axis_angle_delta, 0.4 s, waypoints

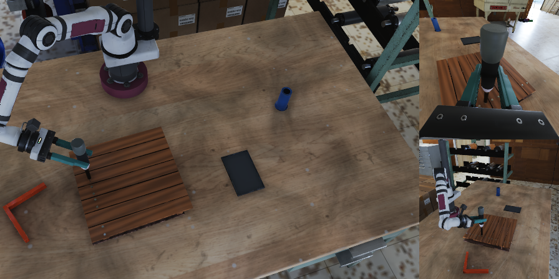R 391 -182 174, 42 84 -34, 89 -45 0, 29. Camera 1003 -117 1210, -47 24 -85, 32 94 8

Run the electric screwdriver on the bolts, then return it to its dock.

position: 0.1 -0.2 0.0; rotation: 0.01 0.02 -1.00 9.4; gripper: 0.0
